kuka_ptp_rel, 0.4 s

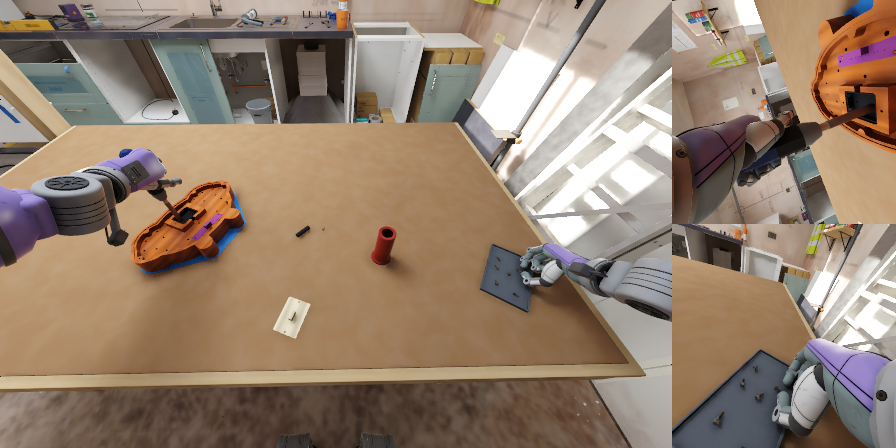R joints 73 90 -82 104 35 -18 85, 443 -444 760, 12 27 -96, 91 -41 0, 4, tips 18 33 107, 18 60 108, 6 43 74, -10 40 66. L joints 128 76 -123 106 -10 -40 31, 609 451 935, 60 72 -34, -77 64 1, 0, tips 65 -96 79, 22 -41 83, 5 -37 76, -11 -30 62. Torso joints 380. Base. Head 0 50. Camera 179 0 1254, 64 0 -77, 0 -100 0

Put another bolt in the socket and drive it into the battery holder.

R: PTP_REL {A1 -0.08, A2 1.12, A3 1.15, A4 -0.17, A5 8.55, A6 2.35, A7 -10.84}
R: GRIP(3.5)
L: GRIP(0.1)
